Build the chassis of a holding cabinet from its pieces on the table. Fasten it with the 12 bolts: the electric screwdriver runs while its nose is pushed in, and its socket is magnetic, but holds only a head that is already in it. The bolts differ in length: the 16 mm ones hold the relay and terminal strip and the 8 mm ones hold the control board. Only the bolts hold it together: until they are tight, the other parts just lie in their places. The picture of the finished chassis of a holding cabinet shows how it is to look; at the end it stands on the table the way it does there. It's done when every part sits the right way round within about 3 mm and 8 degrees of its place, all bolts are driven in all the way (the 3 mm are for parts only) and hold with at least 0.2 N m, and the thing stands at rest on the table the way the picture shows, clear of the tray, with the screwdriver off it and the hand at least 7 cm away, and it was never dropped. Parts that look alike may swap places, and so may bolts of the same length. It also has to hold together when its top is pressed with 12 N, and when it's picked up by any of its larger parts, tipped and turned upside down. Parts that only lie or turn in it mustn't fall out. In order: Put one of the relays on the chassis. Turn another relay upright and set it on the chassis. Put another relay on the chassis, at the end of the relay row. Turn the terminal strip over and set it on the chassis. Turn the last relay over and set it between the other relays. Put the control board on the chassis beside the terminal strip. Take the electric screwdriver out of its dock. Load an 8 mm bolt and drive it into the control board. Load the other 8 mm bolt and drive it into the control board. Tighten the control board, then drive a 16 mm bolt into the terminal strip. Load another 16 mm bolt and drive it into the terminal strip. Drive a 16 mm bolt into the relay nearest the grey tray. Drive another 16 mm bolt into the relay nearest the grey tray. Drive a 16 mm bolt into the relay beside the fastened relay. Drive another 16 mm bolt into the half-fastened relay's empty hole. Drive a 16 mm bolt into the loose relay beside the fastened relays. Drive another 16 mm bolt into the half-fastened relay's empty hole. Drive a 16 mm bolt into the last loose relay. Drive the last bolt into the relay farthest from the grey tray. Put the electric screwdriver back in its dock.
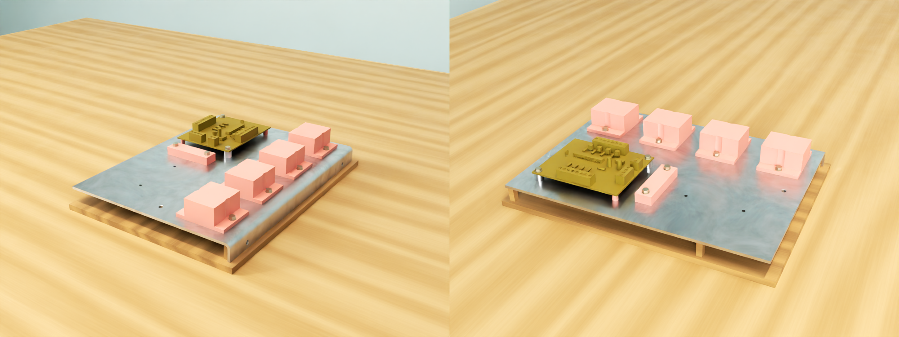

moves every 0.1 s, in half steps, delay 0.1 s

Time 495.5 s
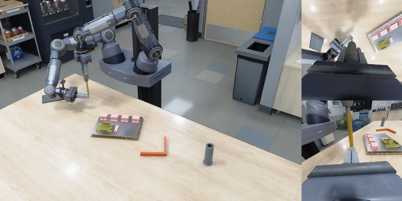C533 R401726616599514496496500400001e347672682 L400685614497600498568501426031e474599626

L504508501
R504494501499500494500
R504496501499500487500
R503496503499500485500
R503496503499500487500
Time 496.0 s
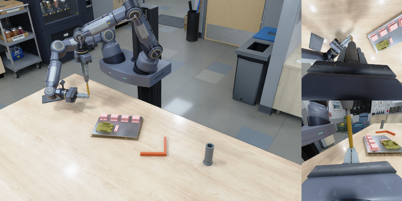C533 R401726616600508495495500400002e347675682 L401686614498600499568501426031e474599626

R503496503499498487500 L504504501
R504498501500498490500
R504496501499500494500
L502502500
L502496500
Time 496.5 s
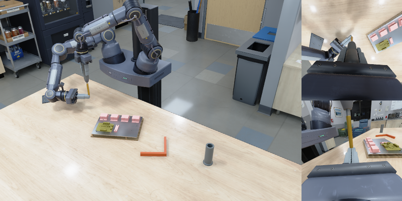C533 R402726616600500496496500400001e348679682 L401686614498600499568501426031e474599626

L502492500
hold
hold
hold
hold
hold
